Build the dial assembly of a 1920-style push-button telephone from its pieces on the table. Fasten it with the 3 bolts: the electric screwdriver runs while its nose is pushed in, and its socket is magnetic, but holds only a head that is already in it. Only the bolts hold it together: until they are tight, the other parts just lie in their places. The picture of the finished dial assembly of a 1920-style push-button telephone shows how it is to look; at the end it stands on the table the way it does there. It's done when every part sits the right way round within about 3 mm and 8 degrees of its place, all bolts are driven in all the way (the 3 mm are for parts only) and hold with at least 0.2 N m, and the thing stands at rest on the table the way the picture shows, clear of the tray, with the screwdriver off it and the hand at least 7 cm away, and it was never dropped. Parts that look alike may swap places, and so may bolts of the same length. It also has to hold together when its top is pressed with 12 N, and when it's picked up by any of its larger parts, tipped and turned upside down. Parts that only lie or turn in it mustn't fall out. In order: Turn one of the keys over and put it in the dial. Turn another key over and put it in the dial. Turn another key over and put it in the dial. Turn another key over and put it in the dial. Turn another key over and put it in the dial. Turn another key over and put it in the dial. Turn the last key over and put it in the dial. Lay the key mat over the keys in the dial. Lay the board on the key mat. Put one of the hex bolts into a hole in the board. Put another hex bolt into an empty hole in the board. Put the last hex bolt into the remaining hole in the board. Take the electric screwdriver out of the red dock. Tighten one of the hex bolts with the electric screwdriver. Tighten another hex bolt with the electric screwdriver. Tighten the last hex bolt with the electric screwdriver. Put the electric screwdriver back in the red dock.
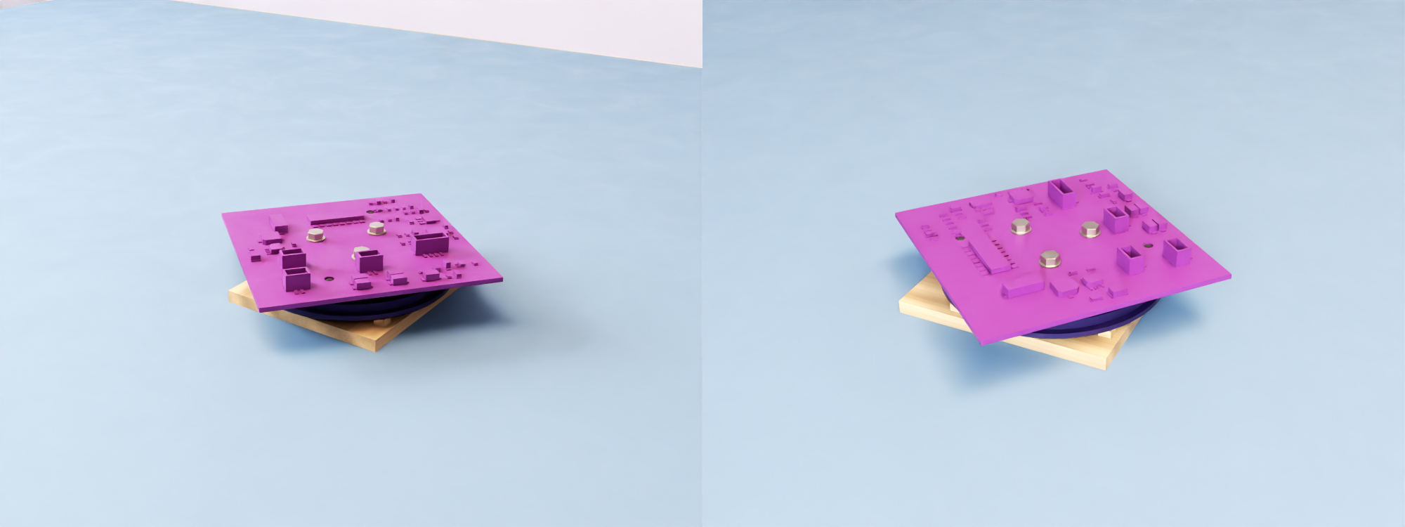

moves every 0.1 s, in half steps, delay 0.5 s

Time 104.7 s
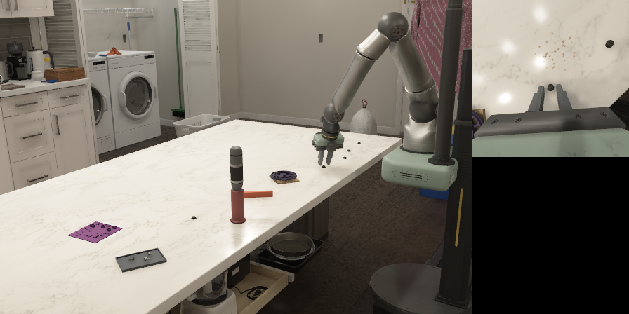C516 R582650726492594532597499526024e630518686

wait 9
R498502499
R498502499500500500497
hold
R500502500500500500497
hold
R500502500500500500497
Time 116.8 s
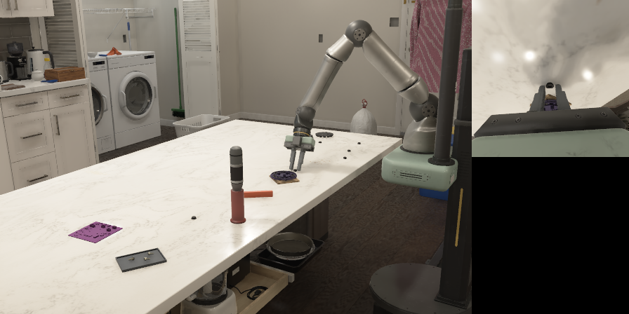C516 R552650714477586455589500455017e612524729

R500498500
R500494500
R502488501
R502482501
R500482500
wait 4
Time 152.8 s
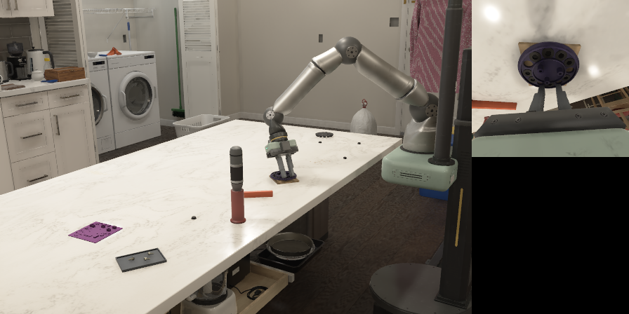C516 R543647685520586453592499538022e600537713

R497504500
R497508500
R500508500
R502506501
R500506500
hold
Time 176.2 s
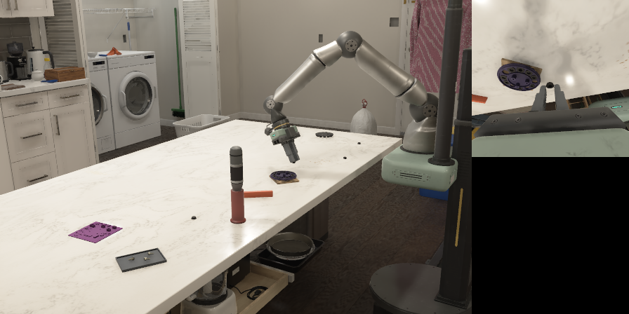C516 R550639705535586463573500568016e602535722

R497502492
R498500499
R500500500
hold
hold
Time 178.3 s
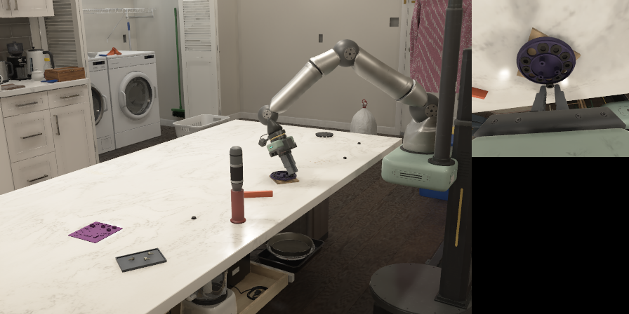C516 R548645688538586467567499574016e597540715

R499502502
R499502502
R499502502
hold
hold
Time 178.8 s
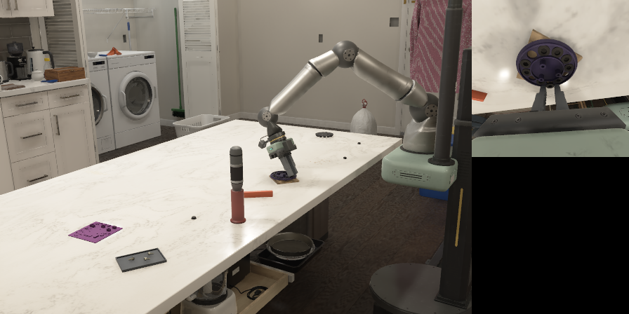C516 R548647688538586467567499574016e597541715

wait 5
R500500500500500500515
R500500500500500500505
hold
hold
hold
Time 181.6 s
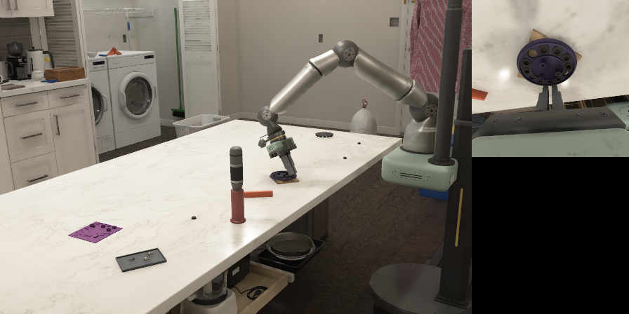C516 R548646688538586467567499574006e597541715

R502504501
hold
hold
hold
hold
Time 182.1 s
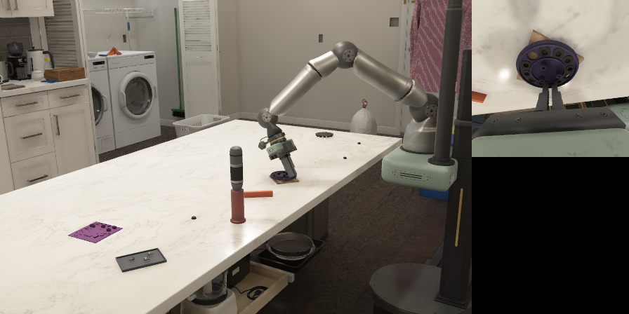C516 R548647688538586466567500574006e597542715

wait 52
R500500500
R500492500
R505480507
R520462528502496504500
R534454549506492508500
R545464566509490511500
R550480576509488511503
R551488582509488511500e548450513
R552490580509488511500
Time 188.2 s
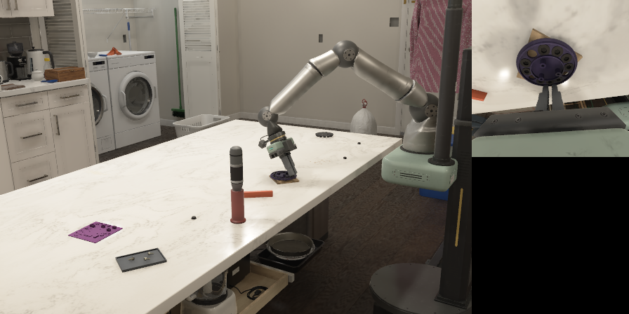C516 R549644689538587467566500575006e600537716

R553492579508488512500
R553494579509488514504
R555496577509486514500
R553496579508486512500
R553498582508488512500
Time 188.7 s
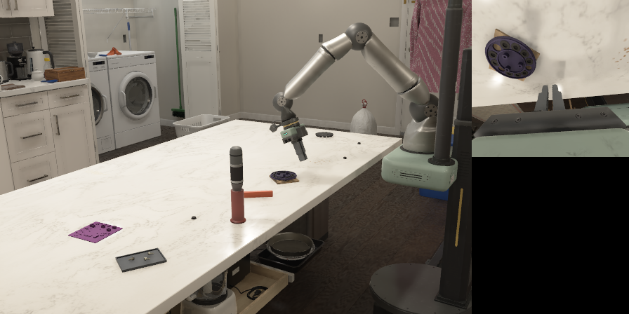C516 R562637708531592478558500581008e614522720

R552498580508488512500
R552500577508488512500
R552500577507488514503
R553500576507488514500
R553500579507488514500
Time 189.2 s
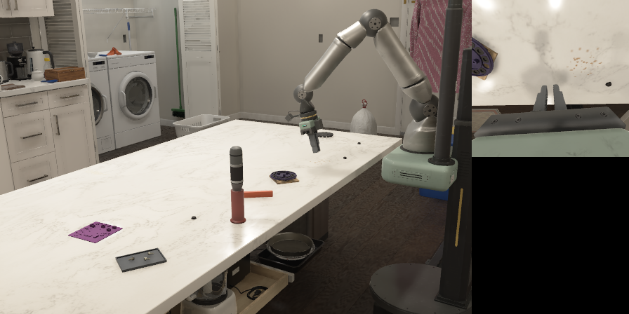C516 R578636730521597488548500588012e628512726

R552502577507488514500
R552502577507488514503
R553502579505488515500
R553502579504488514500
R552500577504488514500
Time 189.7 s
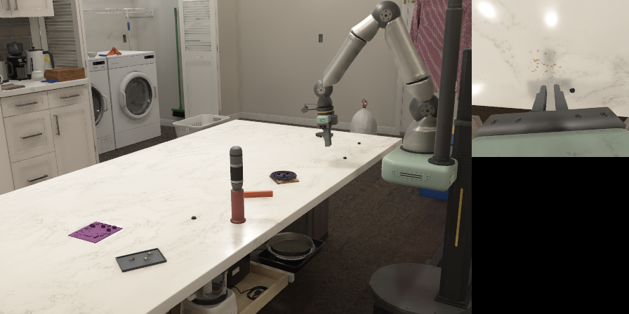C516 R593636752509600496537500593015e641506731

R552500577504488514503
R555502580505488515500
R555506580504488514500
R556506581502488515500
R555508580502486515500
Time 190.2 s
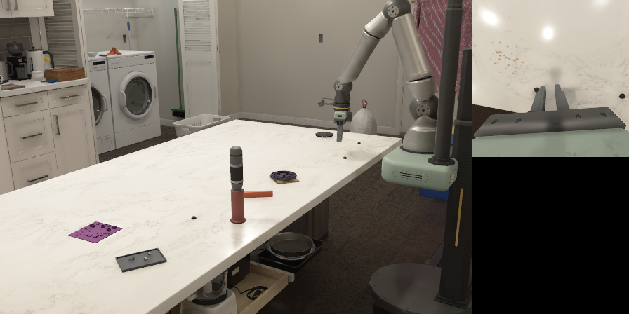C516 R609636773495600501526500597018e652504738

R555508577502486515500
R550510576502488515503
R546516569502490513500e528522556
R538522557502490510500
R524526537502494507500
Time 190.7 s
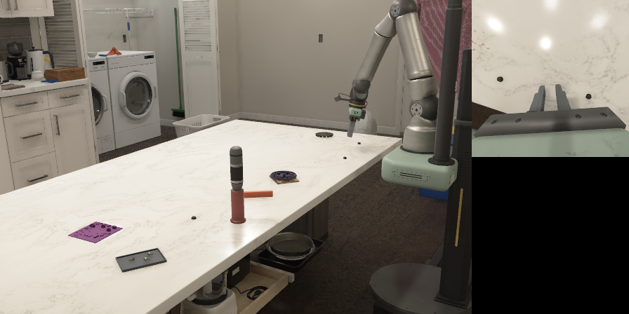C516 R624637795480598503515500599021e661505751

R511524518
R503514505500498500500
hold
R500500500
hold
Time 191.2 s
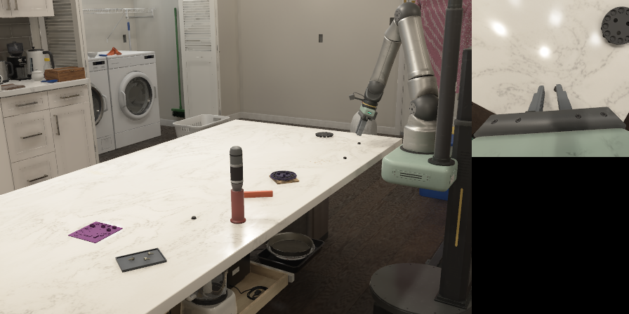C516 R637642813468595502505500600024e669511766

hold
hold
hold
hold
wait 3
R500506500
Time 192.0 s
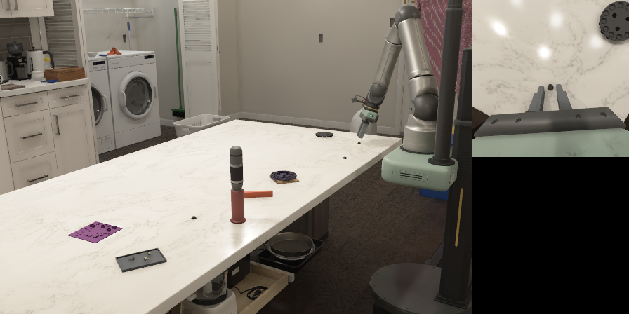C516 R638644815467594501504500600024e670512768

R501516498
R501522498
R500522500
R502518501
R502514501
R500512500
R500512500
R500510500
hold
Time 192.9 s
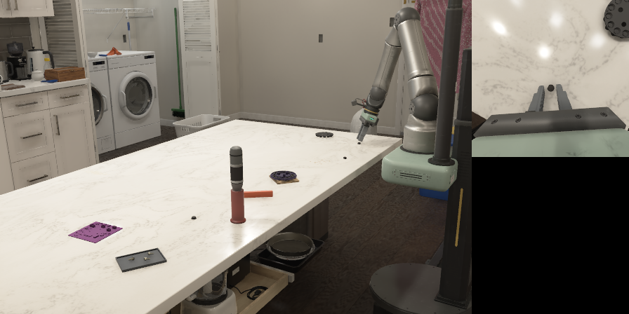C516 R638649814467594501504500600024e671514773

R500506500
hold
hold
hold
hold
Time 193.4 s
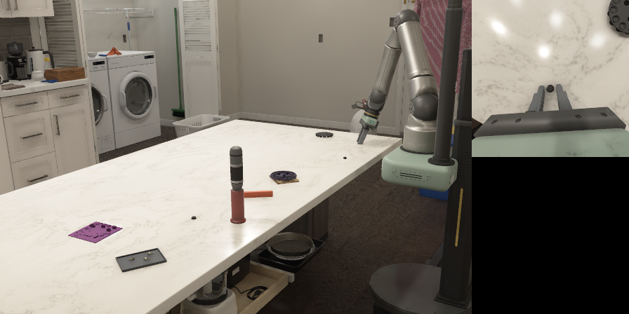C516 R638652815467594502504500600023e671516775

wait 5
R500504500
R498502499500500500497
hold
R500502500499500502497
hold
R500502500500500500497
hold
R500502497500500500497
hold
R498502499500500500497
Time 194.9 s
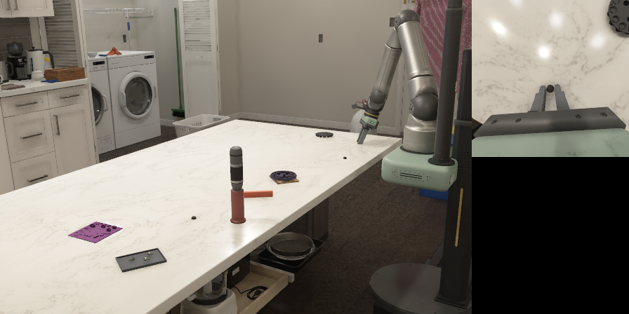C516 R638652815466594501504500600017e672516775

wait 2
R500498497
R500492500
R499482502
R499482502
R502490501
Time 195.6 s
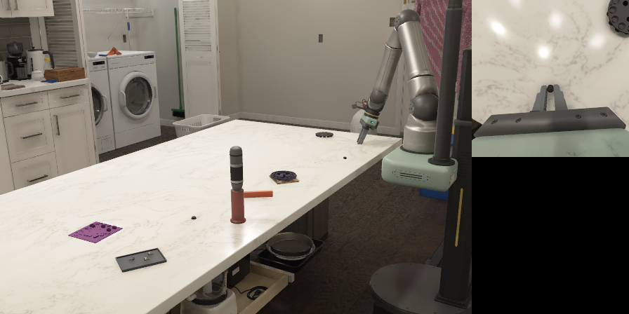C516 R638652815467594502504499600013e672516775

hold
R500500500
hold
hold
hold
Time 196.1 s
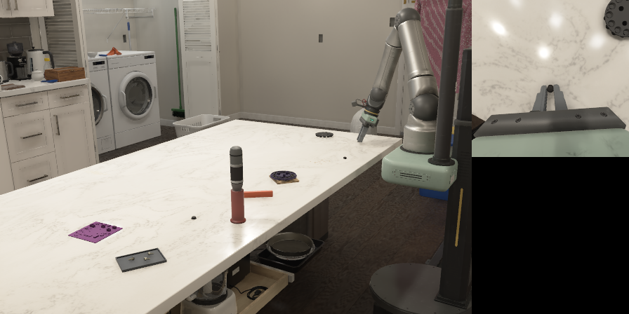C516 R638648814467594502504499600013e671514772

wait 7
R497494497498498499500
R491478489498494496500
R483470474501486490500
R470474450502474483500
R458482436503466479500
R456488432505464476500
R459490435507464474500
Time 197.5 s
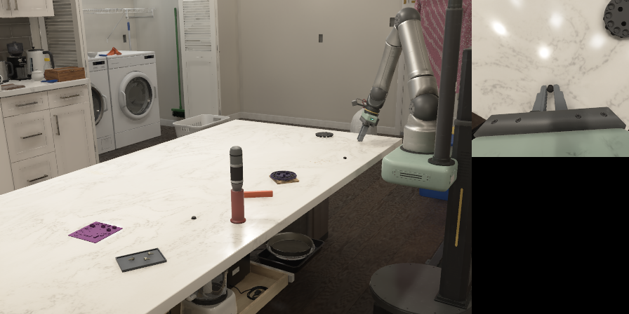C516 R637647814467595501503500600013e669513769

R460494433508462475500
R459496432508462475500
R456498432510464477500
R456498432513464479500
R456498432514462481500
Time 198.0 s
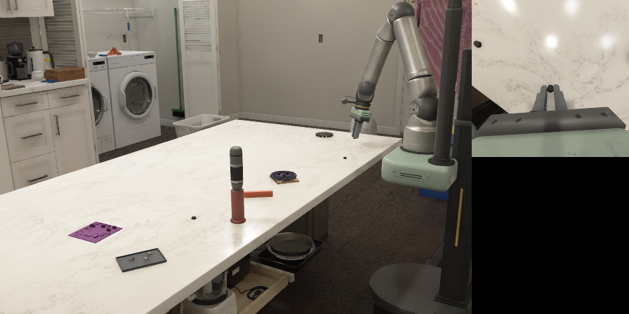C516 R627641799486599497475499597013e656507755

R456496432514462481500e461502444
R453496432516462482500
R453498432517462483500
R456500432519462485500
R456500432522464487500
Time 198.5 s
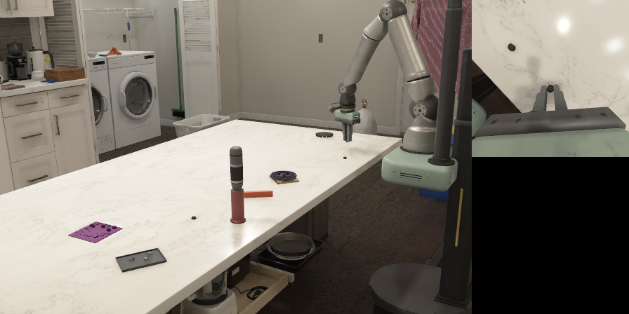C516 R615640781508599506442499581013e645506741

R455500434523464489500
R455502434522462490500
R459504432522462490500
R457502431524462491500
R457502431524464494500
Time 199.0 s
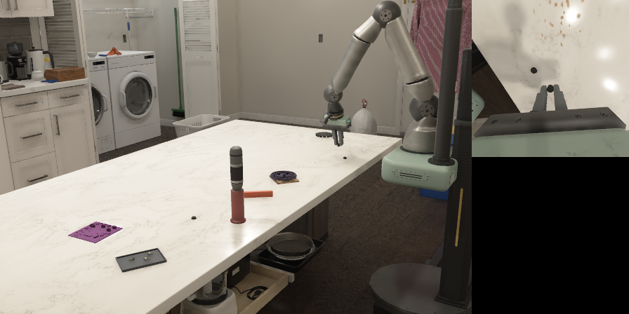C516 R601639762518594528416500555013e635508726

R459504432524464497500
R457506433525462498500
R457506433526462501500
R457506433524462503500
R457506433523462504500e492532427
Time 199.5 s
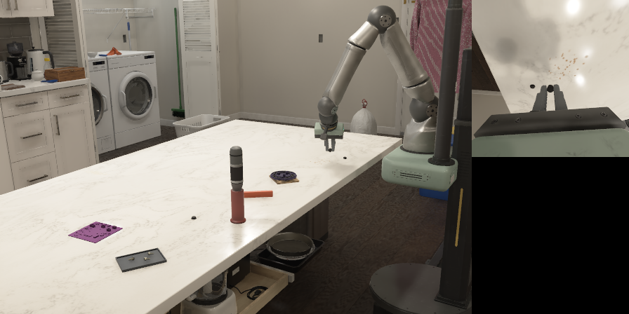C516 R588640743512583554402500521013e627513710

R459508432524464505500
R459516432523464507500
R461532442520468507500
R472538456516476506500
R484526478507486504500
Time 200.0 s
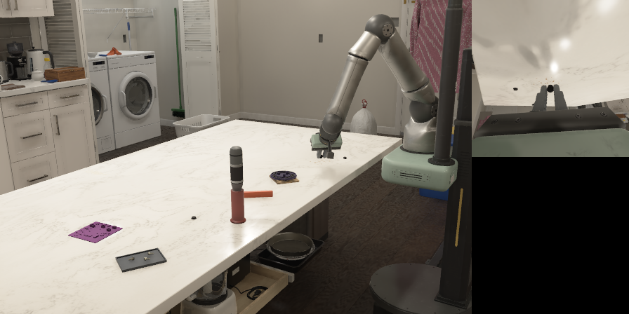C516 R576641724489568573401500485013e622521691

R495514496
R500508503
R500508500
R500506500
R500504500
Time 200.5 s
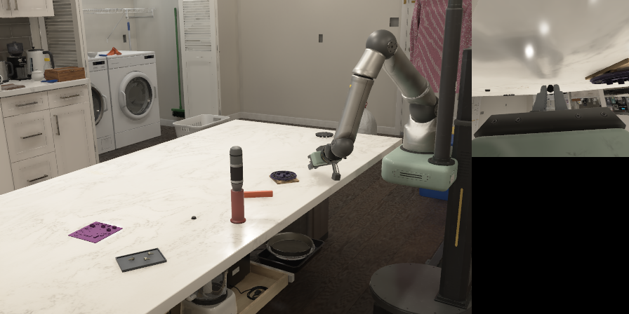C516 R566648709465552578409500458013e618533675

R500504500
R499504502500500500513
hold
hold
hold
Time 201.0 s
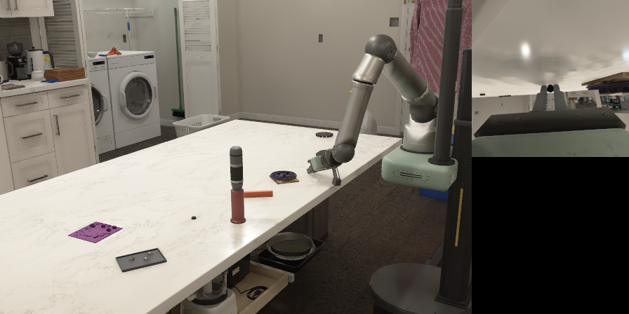C516 R565650709464552577410500457013e618534674

hold
hold
hold
hold
hold
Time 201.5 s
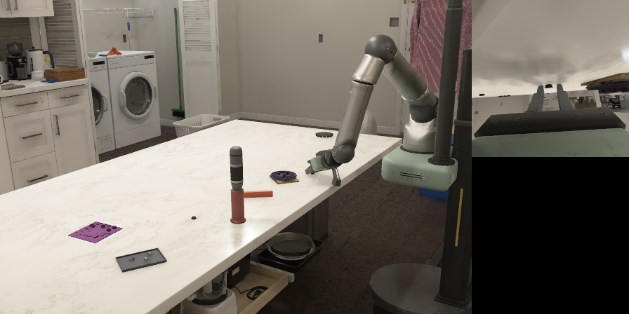C516 R565650709463552577410500457025e617535674

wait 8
R502500501
R502490501
R502482501497508497500
R503486500484530494500
R503492500474550493503
R504498498470558492500
R505500497467560495497
R504500498467560501500
R504500498468560504497
R505504497468560506500
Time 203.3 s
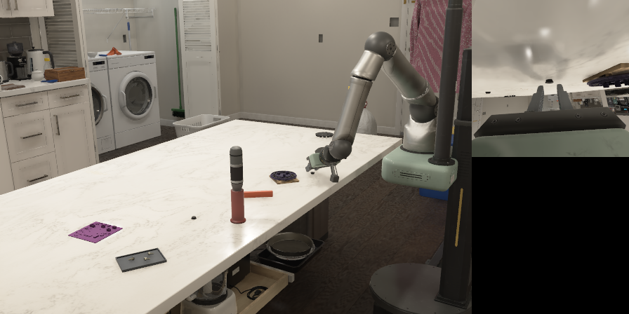C516 R566647709477559577404499472026e616531681

R504506498473552506500
R501506498486528504500
R501508498496508502500
R503508500
R500506503
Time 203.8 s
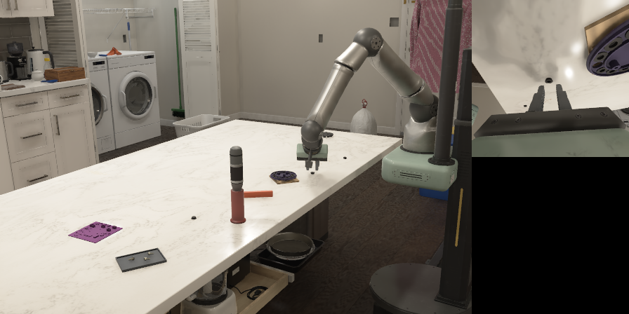C516 R567647709516581557404499529023e610529697

R500504500
R500504500
R500504500
hold
R500502500
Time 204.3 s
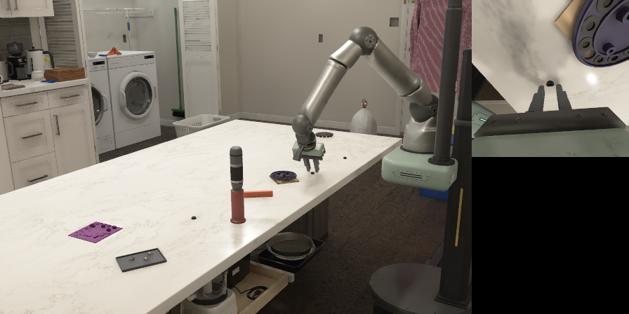C516 R568649709523586545411500546023e609529700

hold
hold
hold
hold
hold
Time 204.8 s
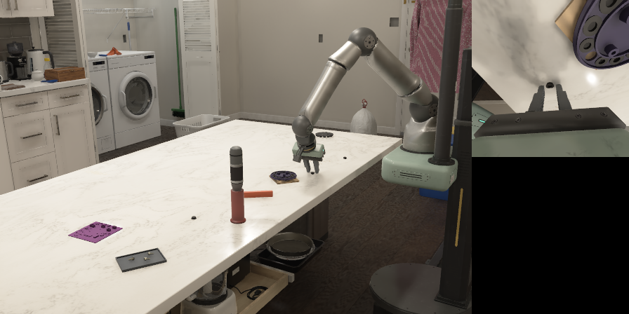C516 R568650709523586545411500546023e609529700

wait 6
R500500500500500500497
hold
R500500500500500500497
hold
R500500500500500500497
hold
R500500500500500500497
hold
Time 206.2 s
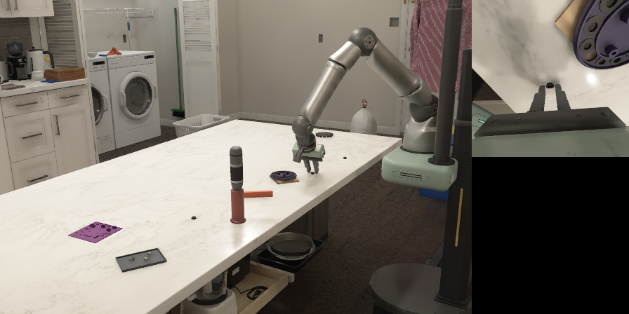C516 R568650709523586545411500546017e609529700

R500498500
R500496500
R500490500
R500482500
R500480500
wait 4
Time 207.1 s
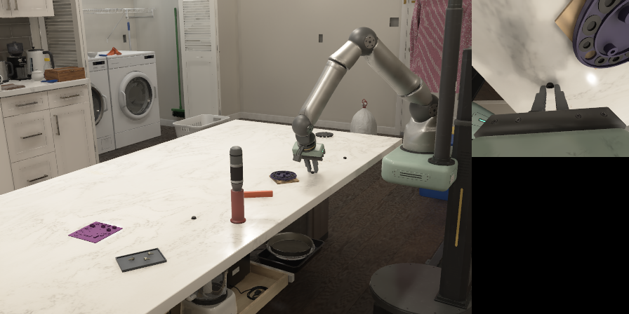C516 R568649709523586545411500546016e610528701

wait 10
R498492499500500500490
R494474495500498500500
R482462484500494500500
R461466466500488500500
R443478450500482500500
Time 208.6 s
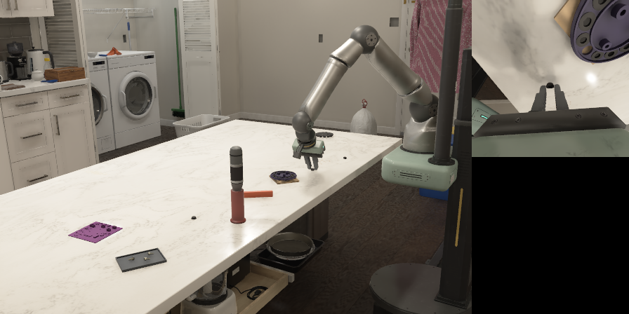C516 R568647709523586545411500546016e611527701

R436488446500480500500
R434494448500480500500
R434500448500480500500
R439502449499480502500
R443500455500482503500
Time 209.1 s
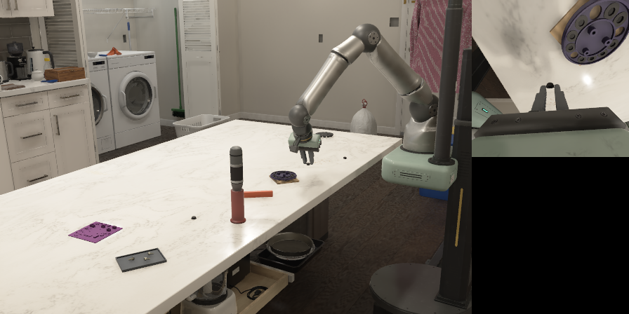C516 R559639702519586547407500538016e611528699

R452500463502484501500
R464506471500488500500
R478506483500492500500
R490502494
R498500499499500502500
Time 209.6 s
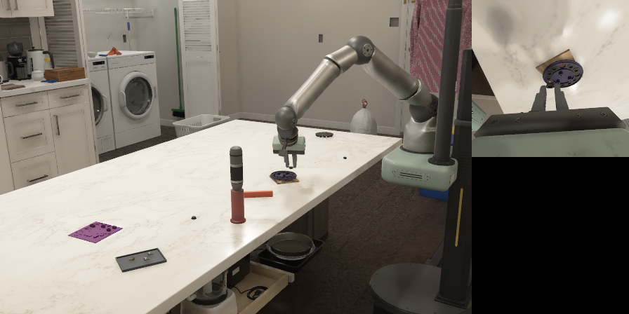C516 R541638688510586550402500520016e604538693

hold
hold
hold
hold
hold
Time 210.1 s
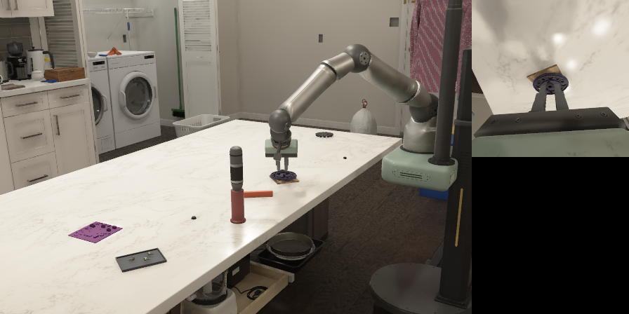C516 R536639684507586551401500514016e602543691

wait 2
R500502500
R500512506
R499522513
R501526517
R501524517
R501518511
R500510503
R500506500
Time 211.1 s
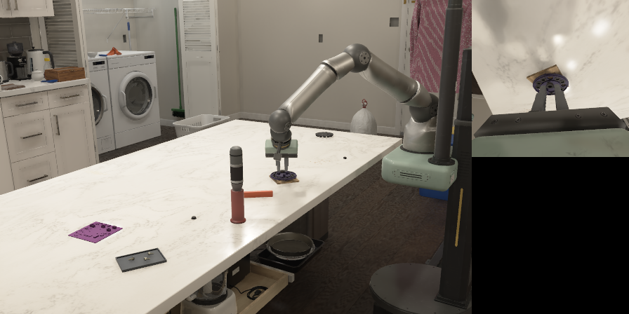C516 R536641685507586550401500514016e601543691

R500506500
hold
R500502503
R500504503
hold
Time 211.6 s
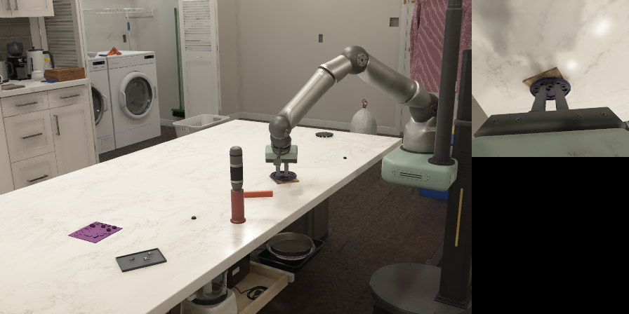C516 R536646688507586550401500514016e600544692

R500502500
R500502500
hold
hold
hold
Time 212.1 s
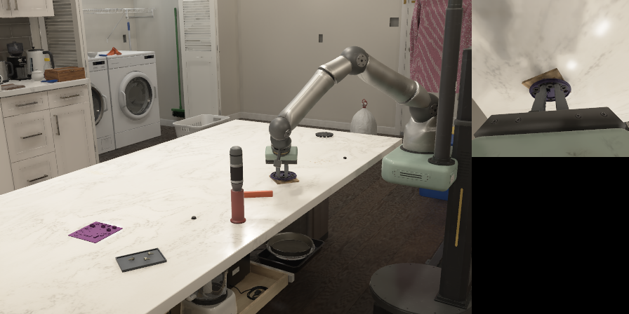C516 R536647688507586550401500514016e600545692

hold
hold
hold
hold
R500500500500500500515
R500500500500500500505
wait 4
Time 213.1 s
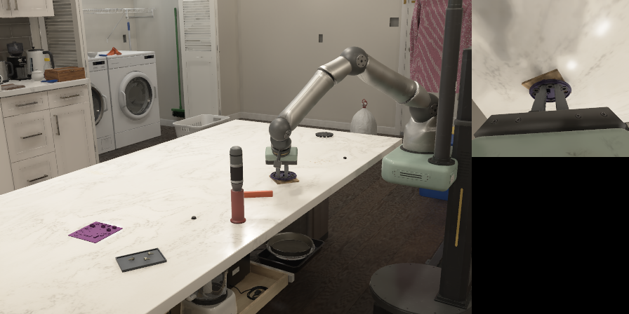C516 R536647688507586550401500514016e599545692

hold
hold
hold
hold
hold
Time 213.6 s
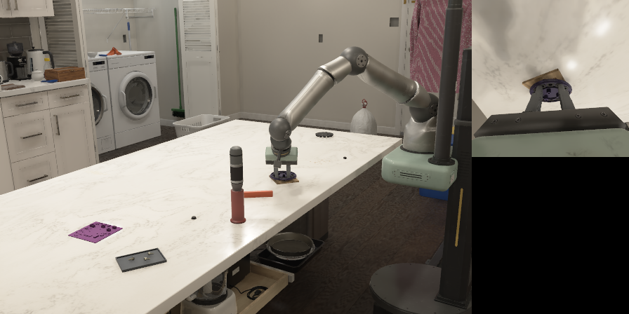C516 R536647688507586550401500514021e599545692

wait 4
R500496500
R498492499500500500487
R498492499
hold
hold
hold
R500504500
R500508500
R500508500
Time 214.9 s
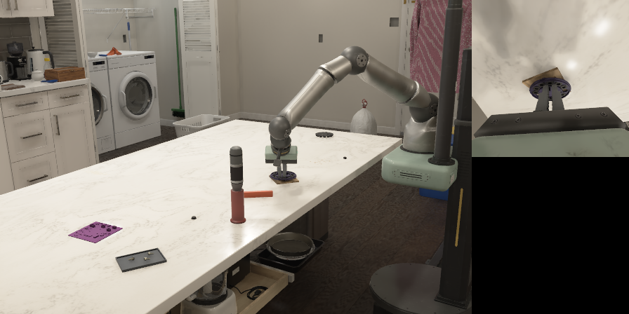C516 R536646688507586550401500514006e600544692

R500506500
R500504500
R500506500
hold
hold
hold
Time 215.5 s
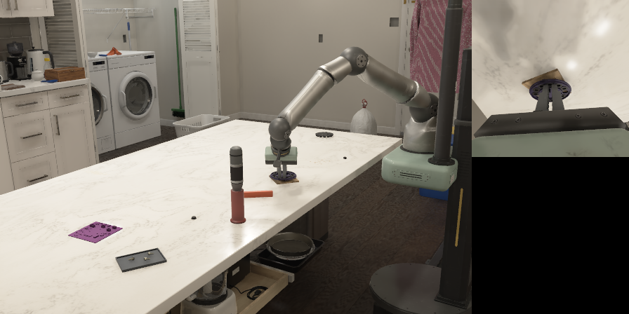C516 R536647688507586550401500514006e599545692

hold
hold
hold
hold
hold
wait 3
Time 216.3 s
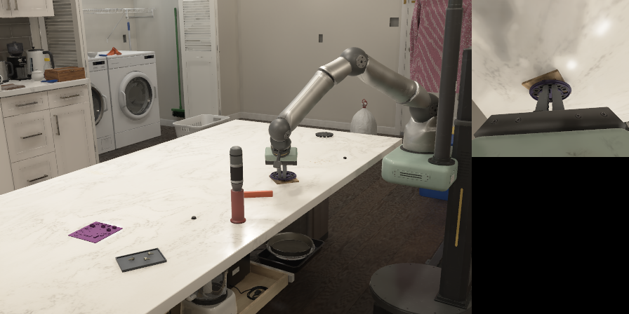C516 R536647688507586551401500514006e599546691

hold
hold
hold
hold
hold
hold
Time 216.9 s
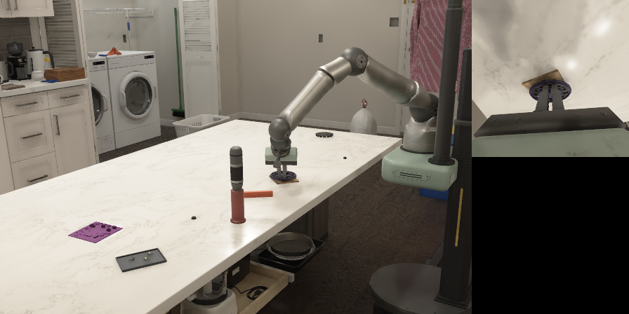C516 R536647688507586551401500514006e599546691

hold
hold
hold
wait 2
R500498500
R499478502497500500500
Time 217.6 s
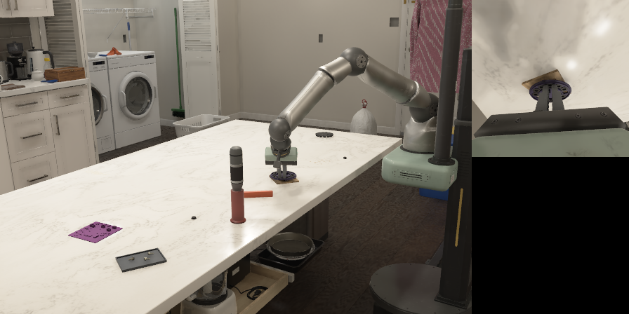C516 R536647688507586551401500514006e599546691

R494450500492500501500
R484428497483500501500
R477418493476500503500
R474414493472500505500
R473414492469500505500
